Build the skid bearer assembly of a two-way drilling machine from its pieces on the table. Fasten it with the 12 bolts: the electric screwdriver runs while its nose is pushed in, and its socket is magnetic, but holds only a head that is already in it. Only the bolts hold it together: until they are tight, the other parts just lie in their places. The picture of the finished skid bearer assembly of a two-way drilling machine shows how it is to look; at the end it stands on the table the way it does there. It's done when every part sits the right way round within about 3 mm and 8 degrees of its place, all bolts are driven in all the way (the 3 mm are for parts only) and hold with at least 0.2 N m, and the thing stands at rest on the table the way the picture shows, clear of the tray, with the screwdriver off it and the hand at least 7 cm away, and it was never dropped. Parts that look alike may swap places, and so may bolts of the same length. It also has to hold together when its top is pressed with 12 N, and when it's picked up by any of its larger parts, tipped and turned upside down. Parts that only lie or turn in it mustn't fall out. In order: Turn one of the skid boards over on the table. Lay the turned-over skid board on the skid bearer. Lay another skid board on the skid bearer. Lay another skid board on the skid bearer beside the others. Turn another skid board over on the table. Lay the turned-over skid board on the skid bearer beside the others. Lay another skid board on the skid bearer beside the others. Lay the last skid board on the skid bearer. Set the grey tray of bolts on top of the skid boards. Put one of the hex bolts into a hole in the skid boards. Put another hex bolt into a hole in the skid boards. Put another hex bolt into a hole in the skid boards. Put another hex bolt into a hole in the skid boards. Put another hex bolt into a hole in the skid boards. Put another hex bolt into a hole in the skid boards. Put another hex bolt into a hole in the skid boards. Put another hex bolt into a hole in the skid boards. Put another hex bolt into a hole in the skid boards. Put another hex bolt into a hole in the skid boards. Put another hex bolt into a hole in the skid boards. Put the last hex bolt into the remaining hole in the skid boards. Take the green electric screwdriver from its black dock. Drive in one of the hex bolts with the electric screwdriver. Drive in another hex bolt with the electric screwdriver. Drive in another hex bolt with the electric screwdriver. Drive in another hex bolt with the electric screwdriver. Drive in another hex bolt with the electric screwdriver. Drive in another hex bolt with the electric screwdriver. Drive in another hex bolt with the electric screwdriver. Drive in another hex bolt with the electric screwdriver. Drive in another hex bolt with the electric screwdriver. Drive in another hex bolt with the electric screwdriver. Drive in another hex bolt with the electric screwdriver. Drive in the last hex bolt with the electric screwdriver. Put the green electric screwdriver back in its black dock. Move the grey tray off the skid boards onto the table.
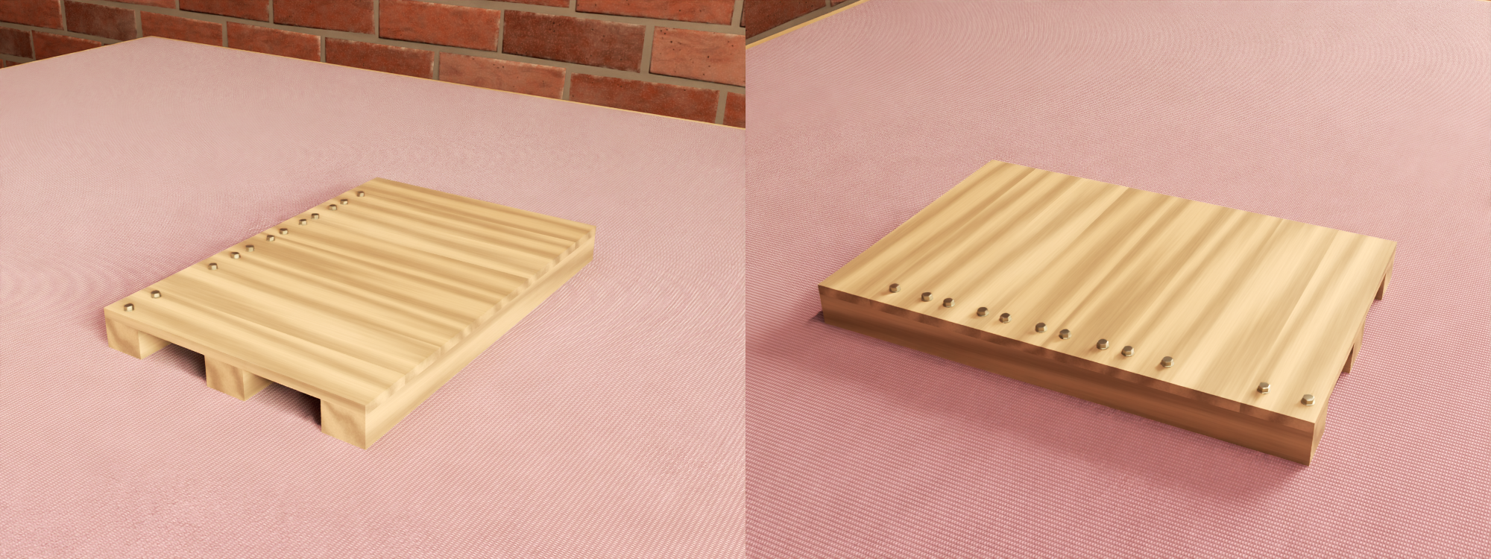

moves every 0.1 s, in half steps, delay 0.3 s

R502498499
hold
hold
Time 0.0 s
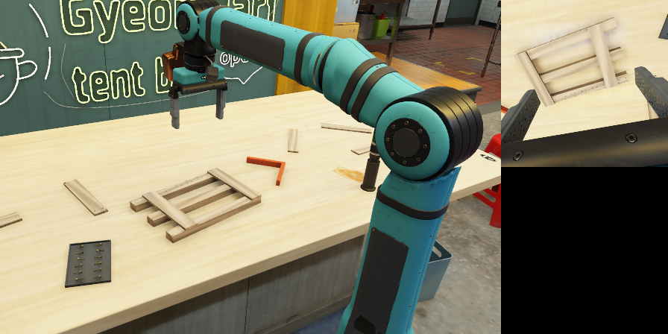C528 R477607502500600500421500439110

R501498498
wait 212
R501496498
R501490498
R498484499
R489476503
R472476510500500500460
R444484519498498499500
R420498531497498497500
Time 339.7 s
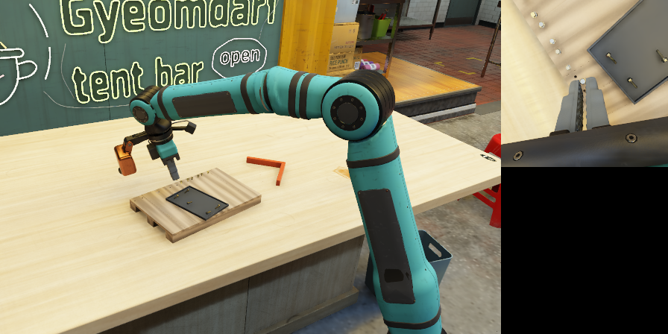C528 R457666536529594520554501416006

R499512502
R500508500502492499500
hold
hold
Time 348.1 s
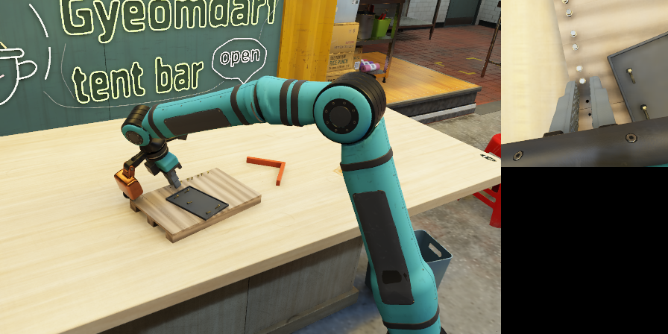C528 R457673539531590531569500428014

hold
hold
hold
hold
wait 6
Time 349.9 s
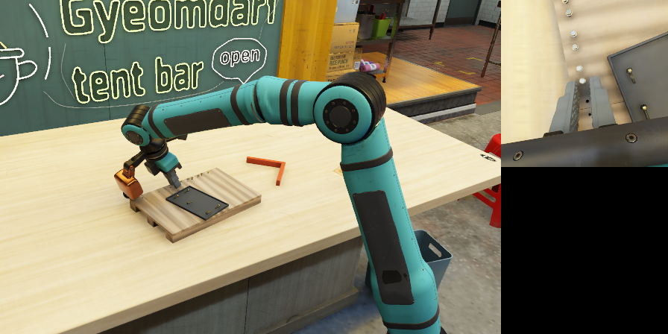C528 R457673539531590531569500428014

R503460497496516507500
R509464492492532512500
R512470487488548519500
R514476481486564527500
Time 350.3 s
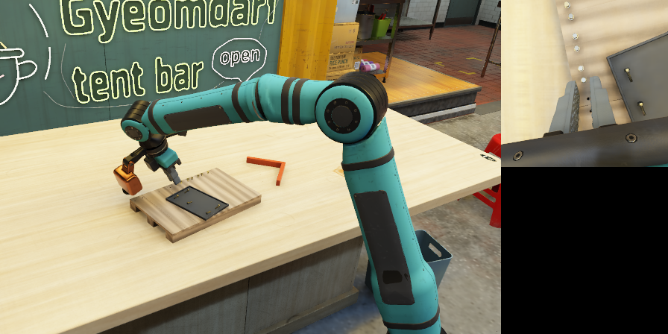C528 R457668538531591529567501426014

R514480479486574533500
R515484477487580536500
R513488477491582539500
R513488477496582541500
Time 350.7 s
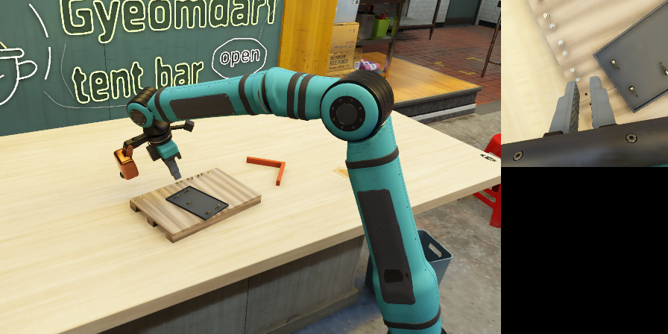C528 R459664536525596513540502409014

R511490476501582540500
R513490477505582539500
R513492477509582540500
R515492477514582537500
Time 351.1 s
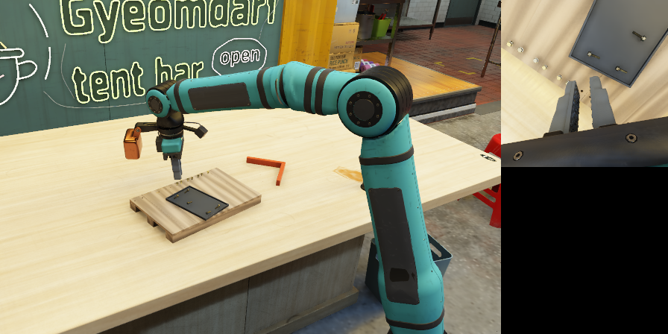C528 R461662532504600502488503401014

R514492479518582537500
R515494477524582532500
R515496477526582531500
R515496477529582527500
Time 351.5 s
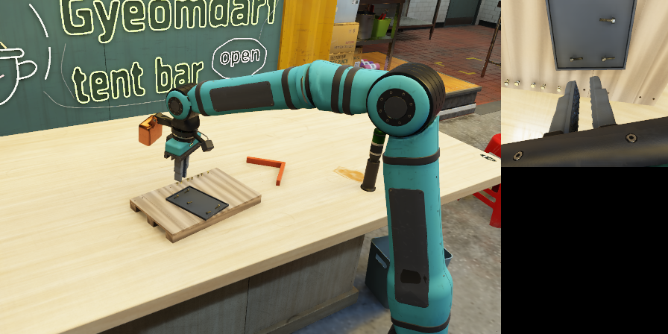C528 R463662529488599510448502414014

R515496477532580524500
R515496477534578518500
R515496477536578513500
R514496479539580509500
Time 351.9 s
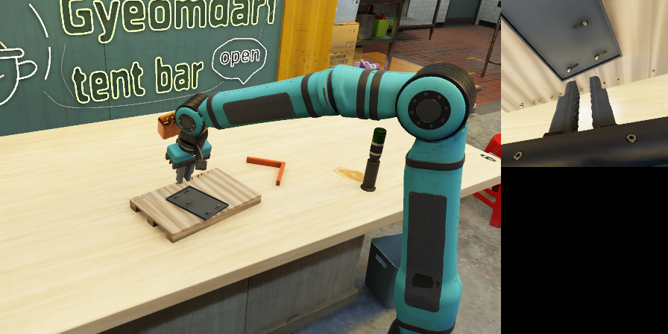C528 R465661525482593533415502448014

R514496479539582507500
R513498477541582504500
R515500477540582497500
R515502477540582493500
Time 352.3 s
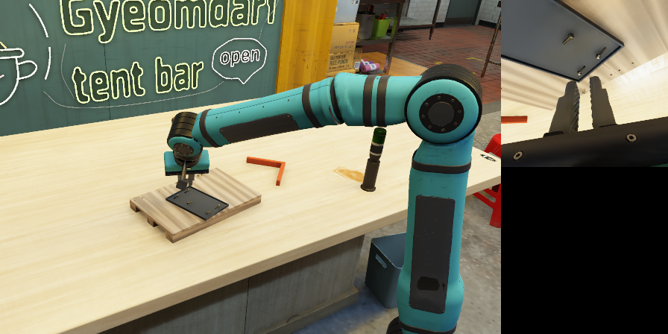C528 R467661521496583556400502490014

R514506479537582488500
R512510481533574487500
R511512484527562487500
R509512490518544489500
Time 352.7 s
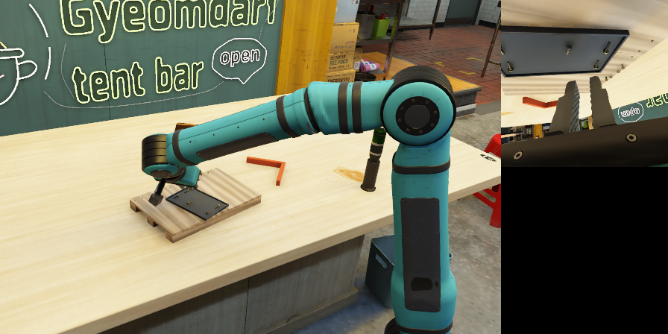C528 R469662518526569568407500536014

R508510494509526492500
R506508495504514495500
hold
hold
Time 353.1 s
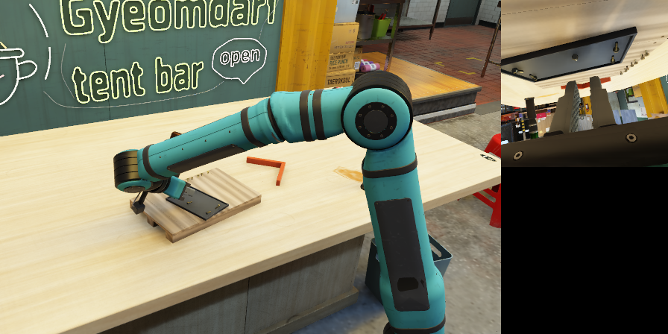C528 R470665516550558565421499562014

hold
hold
hold
hold
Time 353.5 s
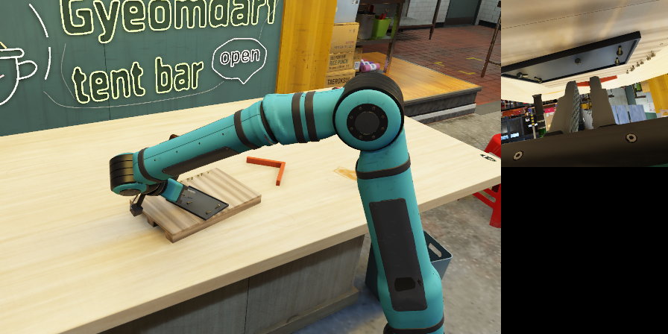C528 R470665515552557564422500563014

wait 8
R502500501
R502504501
R502510501
R502516499
R502518499
R502518499
R502514501
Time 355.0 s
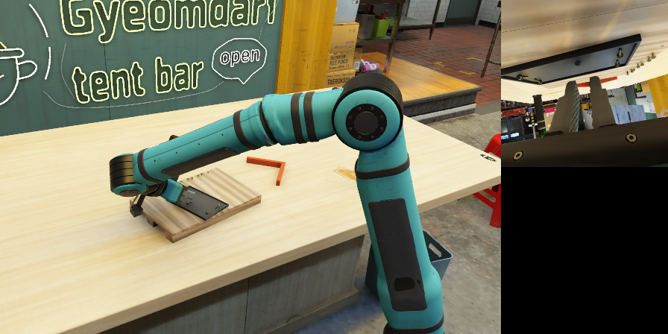C528 R470667516552557564422500563014

R502512501
R502508499
hold
hold
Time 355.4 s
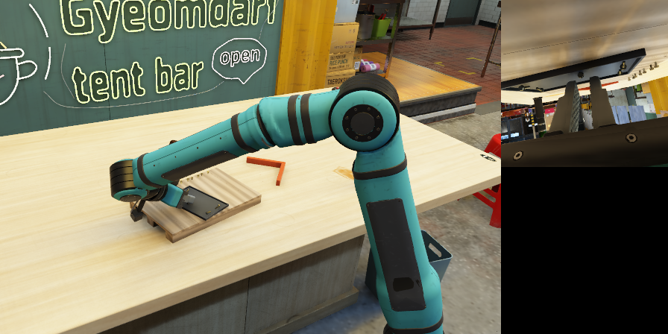C528 R470670515552557564422500563014

R502500499
hold
hold
hold
hold
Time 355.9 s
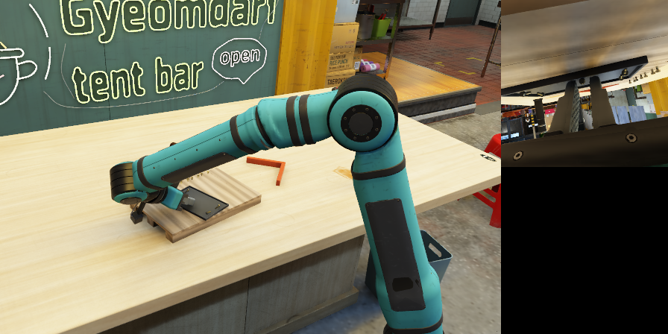C528 R470671515552557564422500563014

hold
hold
hold
R502498501500500500486
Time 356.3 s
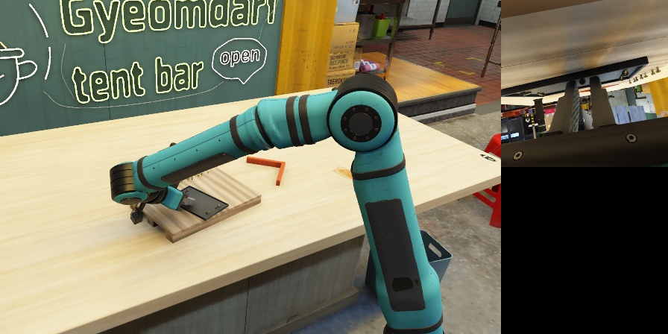C528 R470671515552557564422500563014

hold
hold
hold
hold
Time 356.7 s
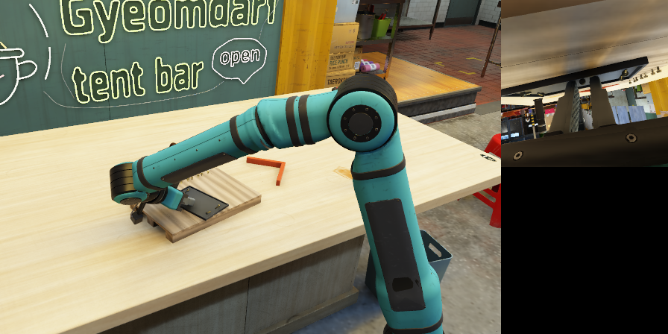C528 R470671515552557564422500563006

hold
hold
hold
hold
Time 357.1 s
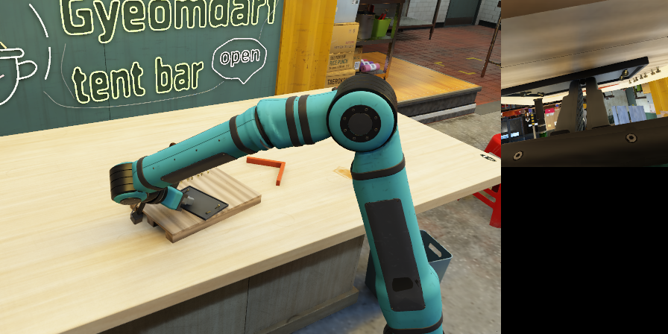C528 R470671515552557564422500563006

hold
hold
hold
hold
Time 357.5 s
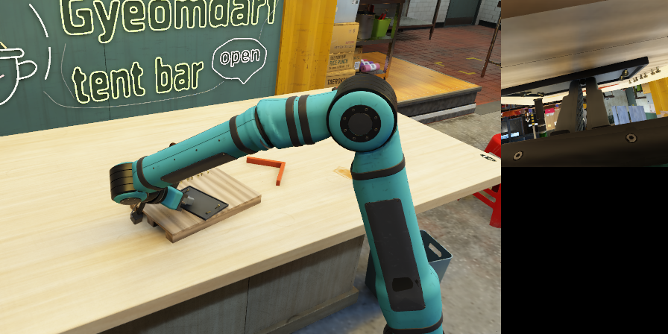C528 R470671515552557564422500563006

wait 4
R502496499
R502492501499498502500
R502486501498494501500
R499476502494486505500
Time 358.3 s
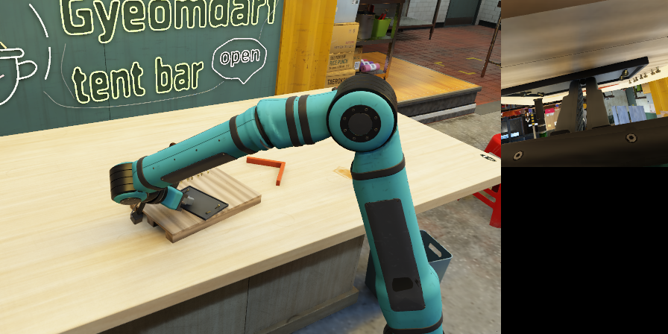C528 R470671515552557564422500563006

R496472505490472507500
R493472510482456511500
R492476514474440511500
R489480516469430512500
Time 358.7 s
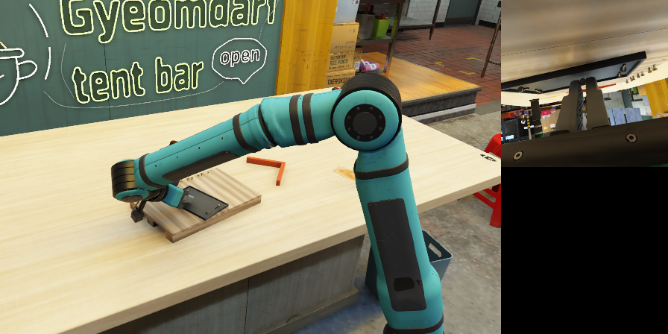C528 R470669516547560565418500558006

R487484517466424511500
R485486514464422508500
R485490514463420506500
R485490514462420501500
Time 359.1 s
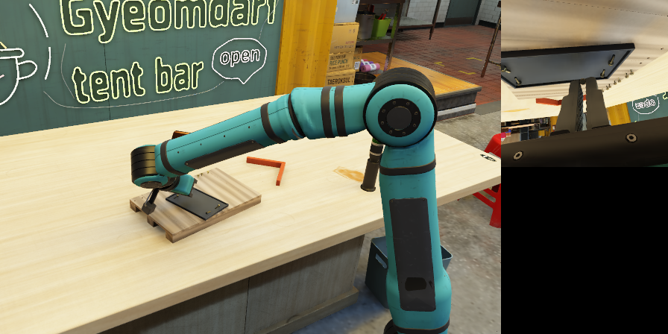C528 R468666518519572567403502525006

R485492516461420497500
R485494516462420493500
R482494518464422489500
R482494518467422486500
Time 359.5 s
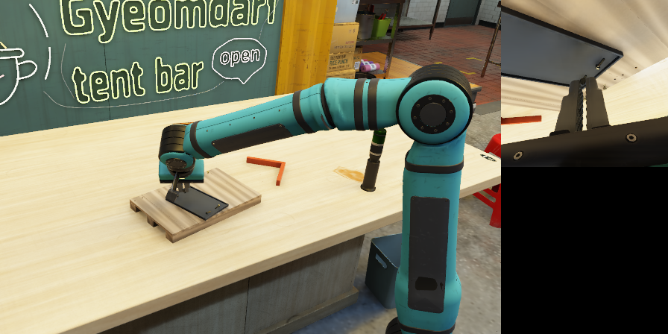C528 R465664520492585552402503480006

R483494516468422482500
R483494516471422479500
R483496514474420474500
R483498516477420470500
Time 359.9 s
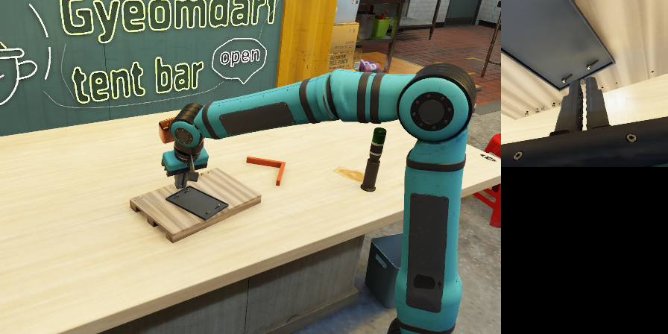C528 R462664523482594528420503439006

R485500516480422469500
R487500515483422466500
R487502515488422463500
R487500515492422462500
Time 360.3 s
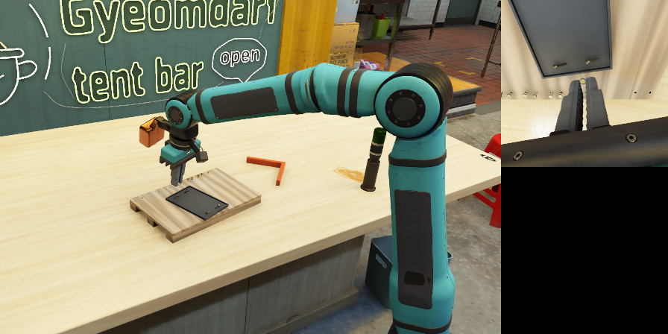C528 R459664526490599508456503410006

R485502516497422462500
R485502516501422463500
R485502516502422463500
R485502516509422463500
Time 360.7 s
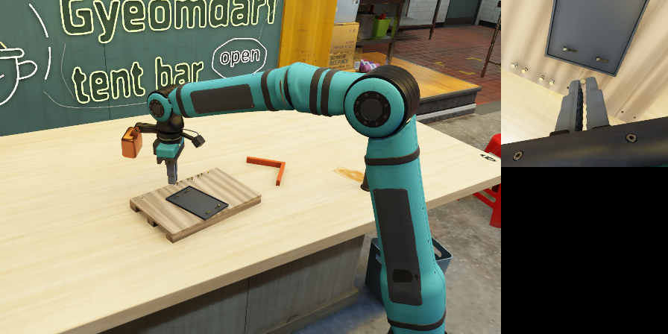C528 R456665529509600503499503400006

R487504517512426466500
R486508513515430469500
R488510511514442475500
R491512508511456483500
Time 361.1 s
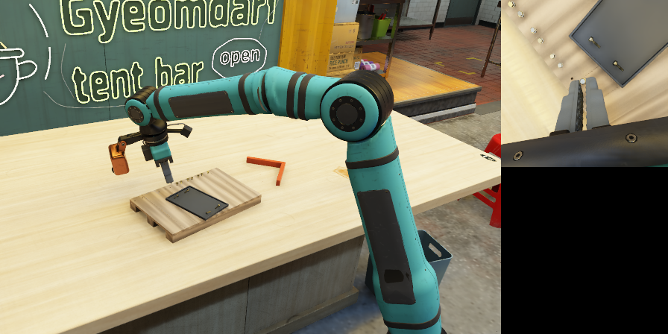C528 R453666531526596514543502410006

R496514505508472488500
R499514502
R500510500
hold
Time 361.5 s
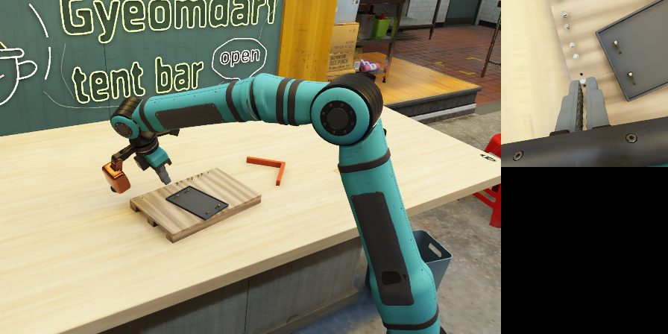C528 R452668533531591529567501426006

hold
hold
hold
hold
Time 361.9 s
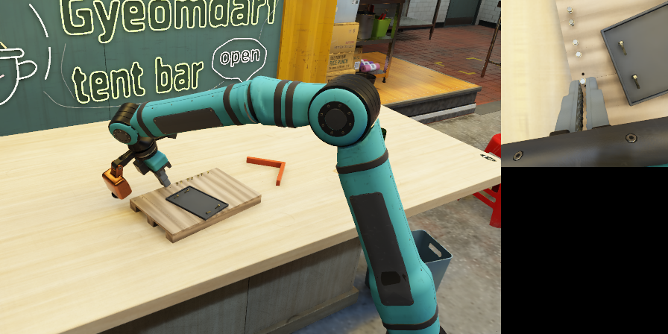C528 R451670533532590530569500427006

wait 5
R504498499
R506498502
R507500506
R508500509
R510502509
R510504507
R509504505
R504504501
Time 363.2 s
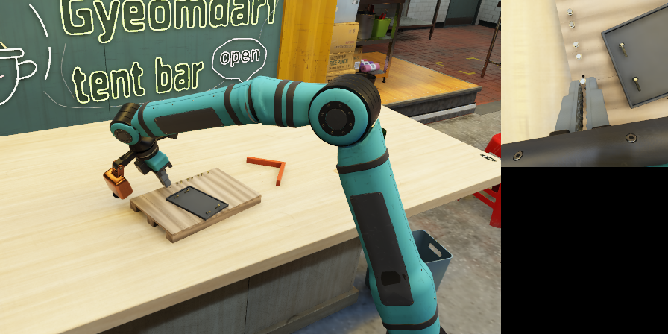C528 R452670534532590530569500427006

R502504499
R501502498
hold
R500500500
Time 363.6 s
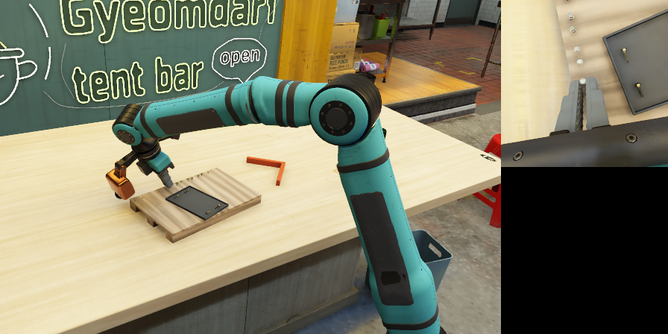C528 R453671535532590530569500427006

hold
R500500500
R502500499
R502502499
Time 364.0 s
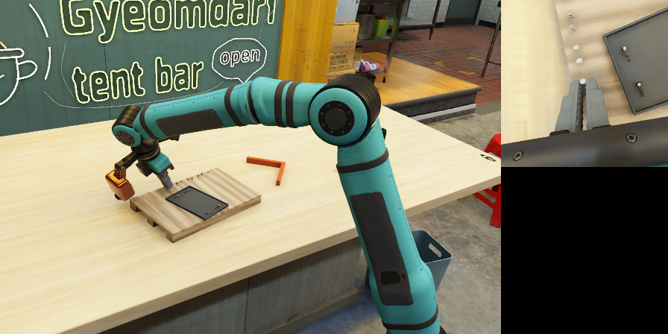C528 R453672535532590530569500427006

R502504501
hold
hold
hold
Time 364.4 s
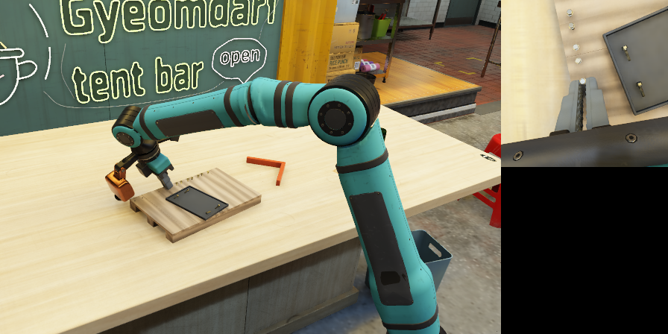C528 R453672535532590530569500427006

hold
hold
hold
R502498499
